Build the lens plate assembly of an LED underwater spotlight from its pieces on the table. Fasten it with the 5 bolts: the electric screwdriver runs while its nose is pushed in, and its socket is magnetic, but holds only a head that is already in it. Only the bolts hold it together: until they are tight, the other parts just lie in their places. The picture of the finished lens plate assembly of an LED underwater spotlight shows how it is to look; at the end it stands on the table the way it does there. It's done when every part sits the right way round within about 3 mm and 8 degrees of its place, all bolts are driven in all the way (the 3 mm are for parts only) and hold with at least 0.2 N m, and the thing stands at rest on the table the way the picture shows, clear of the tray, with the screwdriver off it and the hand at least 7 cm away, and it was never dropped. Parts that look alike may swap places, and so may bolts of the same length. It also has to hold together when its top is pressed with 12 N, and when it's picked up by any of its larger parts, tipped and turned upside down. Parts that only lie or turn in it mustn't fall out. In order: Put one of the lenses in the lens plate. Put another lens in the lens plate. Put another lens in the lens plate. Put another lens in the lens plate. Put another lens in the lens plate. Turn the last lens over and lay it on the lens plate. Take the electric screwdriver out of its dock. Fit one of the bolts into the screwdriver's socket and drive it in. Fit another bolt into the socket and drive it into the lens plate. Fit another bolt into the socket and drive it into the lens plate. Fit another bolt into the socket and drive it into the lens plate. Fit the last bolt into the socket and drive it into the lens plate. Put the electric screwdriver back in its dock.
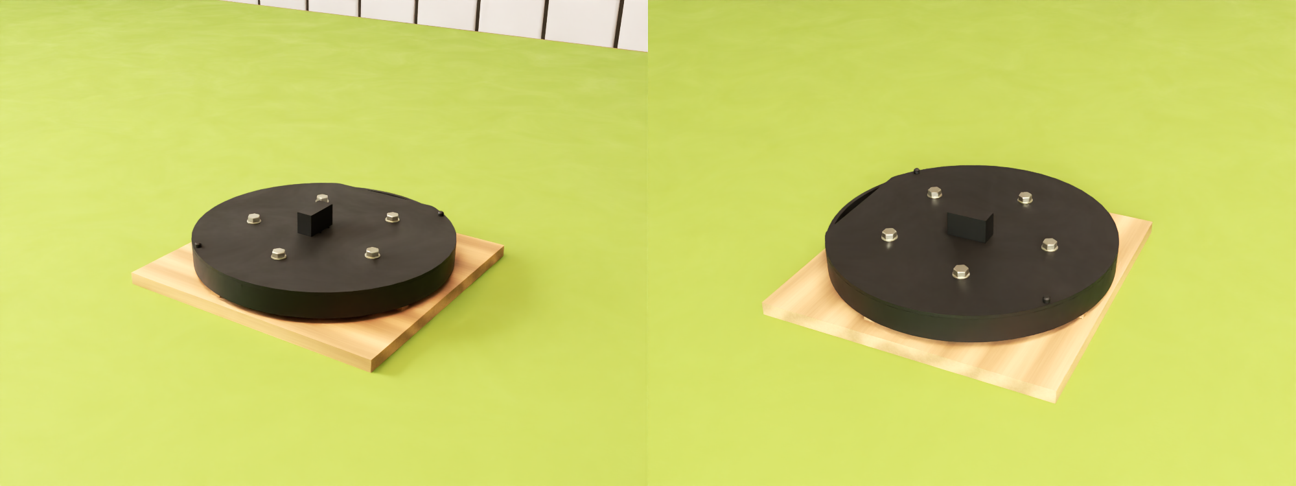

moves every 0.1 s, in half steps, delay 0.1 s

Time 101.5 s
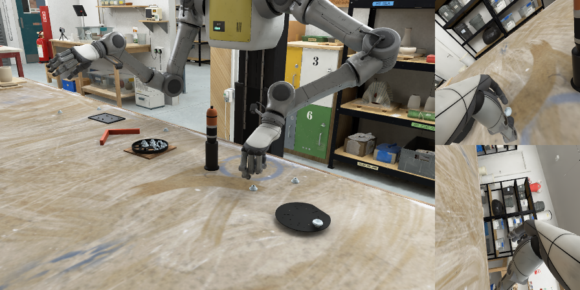C521 R361558566428567483490466407103t509490633i525612635m507613635r489613631e442579655 L525608471499600500559501581017t516473622i518426624m507453580r490456572e619527518

R514560528500512463500e484496532
R523556529502512464500e490498528
R529552529502514464500e496502524
R532552533502514464500
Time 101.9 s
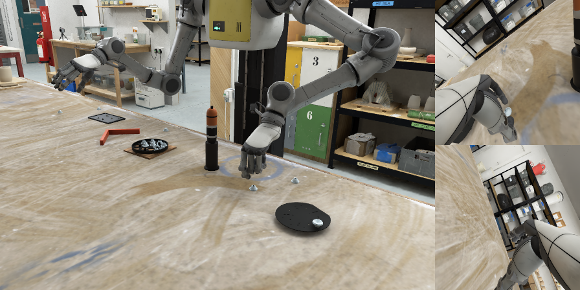C521 R366571571446584490473471408103t509490633i525612635m507613635r489613631e440579662 L525608471499600500559501581017t516473622i518426624m507453580r490456572e619527518

R534552532502514464500e514506508
R533550529504512465500e508502512
R530548528505512467500e501500518
R528546527503512471500
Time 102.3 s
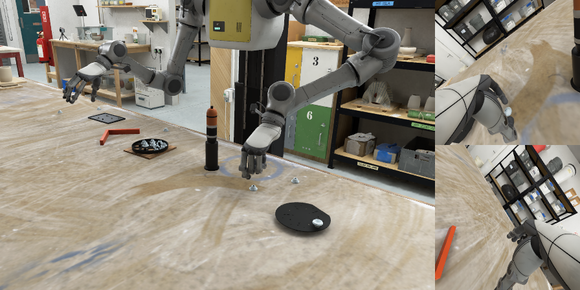C521 R374583578468595496458482411103t509490633i525612635m507613635r489613631e443579665 L525608471499600500559501581017t516473622i518426624m507453580r490456572e619527518

R525542523503510473500
R522538520502508475500
R521532517502508479500e504502506
R519528517501508481500e498500514
